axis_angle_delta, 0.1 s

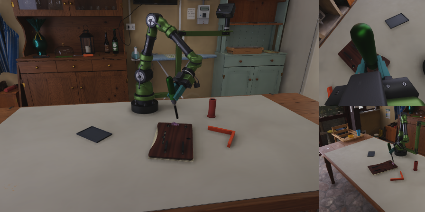R 298 116 177, 41 -60 -69, -84 -53 -3, 32. Camera 1257 -93 507, -92 14 -36, 15 99 0

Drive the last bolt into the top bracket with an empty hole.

position: -0.8 -0.7 0.0; rotation: -0.89 -0.38 -0.25 7.9; gripper: 0.0
